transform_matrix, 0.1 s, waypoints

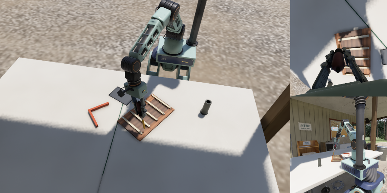R 632 -128 164, 15 21 -96, -48 -84 -26, 30. Base. Camera 1290 -49 1035, -66 -6 -75, -15 99 5
matrix: 0.864 -0.480 0.153 0.632 -0.503 -0.837 0.215 -0.128 0.025 -0.263 -0.965 0.164; gripper: 0.030
base: 0.000 0.000 0.000

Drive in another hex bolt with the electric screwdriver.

matrix: 0.867 -0.496 0.049 0.627 -0.498 -0.867 0.030 -0.091 0.028 -0.051 -0.998 0.169; gripper: 0.001
